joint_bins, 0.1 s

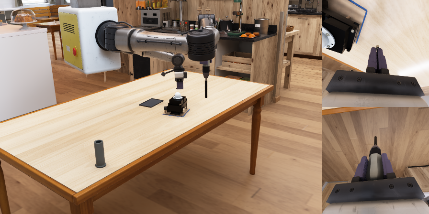R joints 86 68 -79 121 93 -97 120, 429 -330 396, 0 0 -100, 92 39 0, 30. L joints 66 23 -86 65 73 -72 6, 616 144 122, 2 -6 -100, 61 79 -3, 2. Torso joints 431. Base. Camera -553 -1524 733, 49 80 -34, 85 -53 -3

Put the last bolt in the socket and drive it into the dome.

128 128 128 128 128 128 128 0 128 128 128 128 128 128 128 0 128 128 128 128
